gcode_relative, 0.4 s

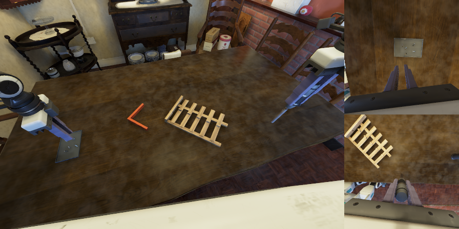R 390 -457 281, 0 0 -100, 6 -100 0, 29. L 449 378 126, -1 -1 -100, 94 35 -1, 20. Base. Head -7 53. Camera 144 -10 595, 60 -8 -80, -13 -99 0

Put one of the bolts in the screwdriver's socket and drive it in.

T1 G91 G1 X0.0 Y0.0 Z0.0 A0.0 B0.0 C0.0 S0.0
T2 G91 G1 X20.1 Y19.8 Z-15.6 A0.1 B-0.3 C26.4 S16.7
